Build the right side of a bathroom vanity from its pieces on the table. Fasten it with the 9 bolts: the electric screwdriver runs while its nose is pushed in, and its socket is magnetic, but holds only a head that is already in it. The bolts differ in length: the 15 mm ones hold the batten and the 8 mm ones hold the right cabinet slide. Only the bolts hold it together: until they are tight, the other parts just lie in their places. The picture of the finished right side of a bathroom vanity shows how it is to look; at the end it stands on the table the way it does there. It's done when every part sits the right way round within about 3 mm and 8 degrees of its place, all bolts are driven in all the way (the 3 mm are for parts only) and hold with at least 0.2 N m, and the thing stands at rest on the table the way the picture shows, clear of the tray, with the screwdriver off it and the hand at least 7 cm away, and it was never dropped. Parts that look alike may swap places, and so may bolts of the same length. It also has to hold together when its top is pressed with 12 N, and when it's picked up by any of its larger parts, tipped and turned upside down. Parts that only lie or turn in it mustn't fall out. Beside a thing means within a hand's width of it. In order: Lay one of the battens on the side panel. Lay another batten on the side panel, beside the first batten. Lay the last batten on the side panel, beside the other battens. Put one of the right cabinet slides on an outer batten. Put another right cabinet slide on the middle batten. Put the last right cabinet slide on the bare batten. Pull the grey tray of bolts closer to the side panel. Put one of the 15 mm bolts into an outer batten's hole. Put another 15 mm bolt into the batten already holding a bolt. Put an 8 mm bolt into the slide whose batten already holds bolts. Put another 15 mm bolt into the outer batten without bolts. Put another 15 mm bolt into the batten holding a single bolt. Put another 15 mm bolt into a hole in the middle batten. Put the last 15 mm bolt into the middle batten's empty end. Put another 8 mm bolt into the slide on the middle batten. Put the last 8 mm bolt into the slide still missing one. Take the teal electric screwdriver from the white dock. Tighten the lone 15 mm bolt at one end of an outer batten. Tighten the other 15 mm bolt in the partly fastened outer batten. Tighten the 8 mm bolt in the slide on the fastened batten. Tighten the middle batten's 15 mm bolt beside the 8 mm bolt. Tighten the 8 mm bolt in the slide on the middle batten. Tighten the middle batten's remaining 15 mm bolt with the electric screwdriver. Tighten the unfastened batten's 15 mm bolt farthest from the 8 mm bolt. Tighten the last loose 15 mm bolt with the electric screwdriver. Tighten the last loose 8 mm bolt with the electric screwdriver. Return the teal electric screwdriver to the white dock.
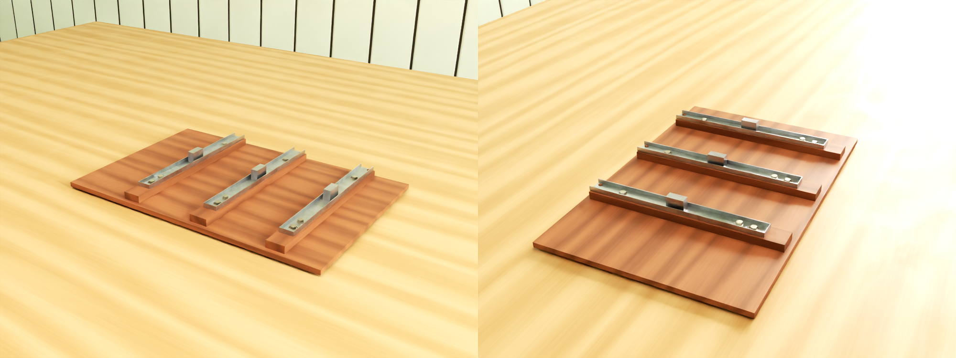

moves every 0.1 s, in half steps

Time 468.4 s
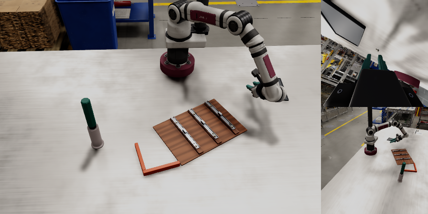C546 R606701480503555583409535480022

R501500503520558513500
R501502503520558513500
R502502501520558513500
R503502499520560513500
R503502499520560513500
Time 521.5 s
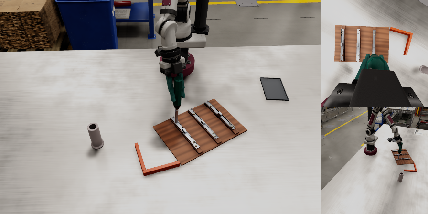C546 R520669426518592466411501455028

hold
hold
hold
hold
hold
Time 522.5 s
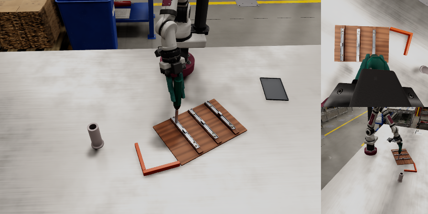C546 R520670426518592466411501455028

hold
R499506502
hold
hold
hold
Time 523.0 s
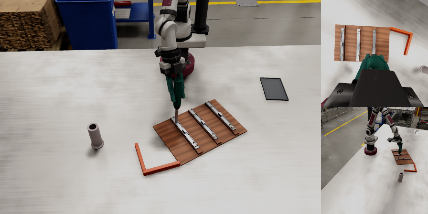C546 R520670426518592466411501455028

hold
hold
hold
hold
hold
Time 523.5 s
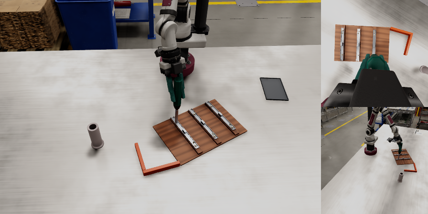C546 R520670426518592466411501455028

hold
hold
hold
hold
hold
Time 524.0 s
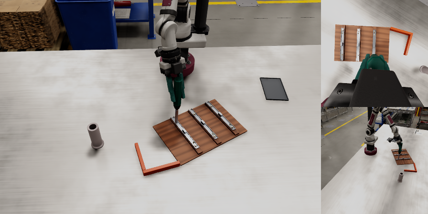C546 R520670426518592466411501455028

hold
hold
hold
hold
hold
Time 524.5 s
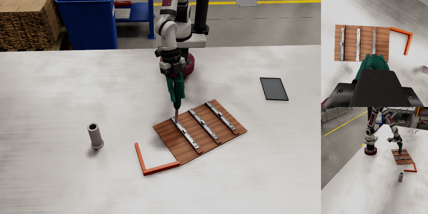C546 R520670426518592466411501455028

hold
hold
hold
hold
hold
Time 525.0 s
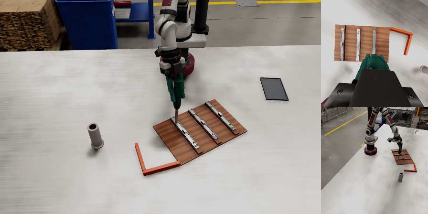C546 R520670426518592466411501455028

hold
hold
hold
hold
hold
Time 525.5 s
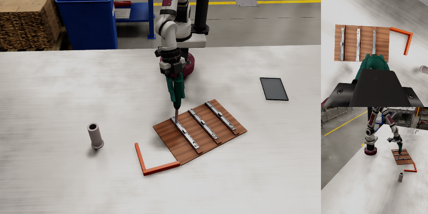C546 R520670426518592466411501455028

hold
hold
hold
hold
hold
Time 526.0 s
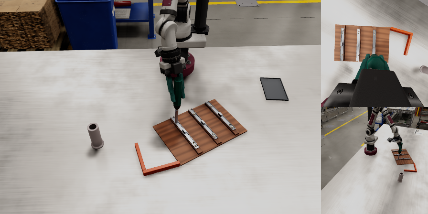C546 R520670426518592466411501455028

hold
hold
hold
hold
hold
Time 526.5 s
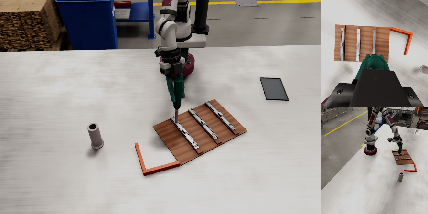C546 R520670426518592466411501455028

hold
hold
hold
hold
hold
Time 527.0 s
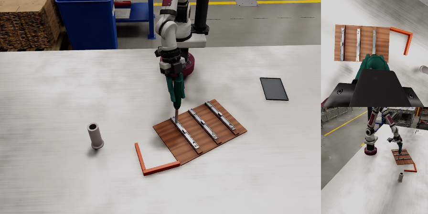C546 R520670426518592466411501455028

hold
hold
hold
hold
hold
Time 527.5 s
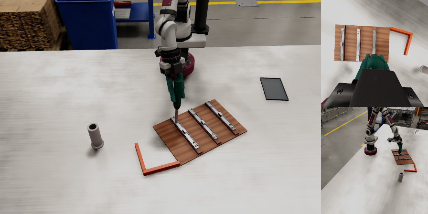C546 R520670426518592466411501455028

hold
R500506500
R504502495507500503500
R509496489512500508500
R513500482517500510500
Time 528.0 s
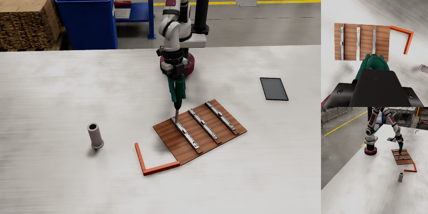C546 R520669425514595473411500455028

R515504476519500511500
R516506474516500509500
R515506476512500508500
R510498483505500502500
R504490491
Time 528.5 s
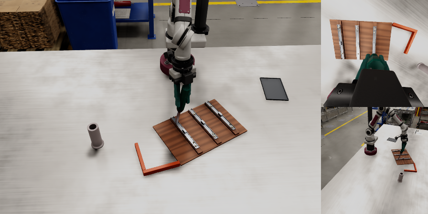C546 R523670420506599487411499455028

R501480498
R498476504495500498500
R505480494495498498500
R513488480494496495500
R523488462492494494500
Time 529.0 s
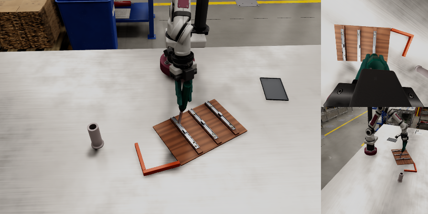C546 R525666417509598482411500454028

R530484452490492493500
R533488445488490492500
R535494441486488492500
R532500442484490491500
R529504445487490490500
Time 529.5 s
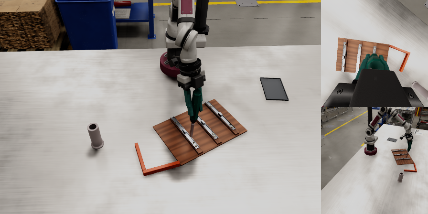C546 R533664405517595474415500447028

R523504453490492493500
R517502466492494494500
R510500483
hold
hold
hold
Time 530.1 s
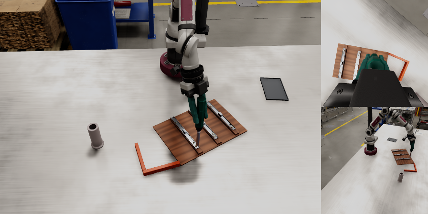C546 R536665397522593470418501443028

hold
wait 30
R501500498503500503500
R501502498508500508500
R501502498508500506500
hold
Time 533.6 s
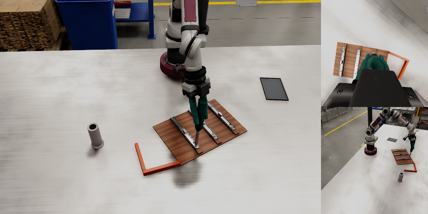C546 R536666397519595474418501443028

R500498500500500500500
R500498500
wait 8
R500500500
R500504500
R502506501
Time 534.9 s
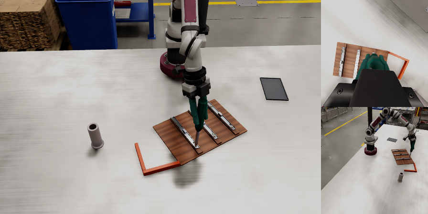C546 R536666397519595474418500443028

R502506501
R500504500
R498504499
R499508497
R499510497
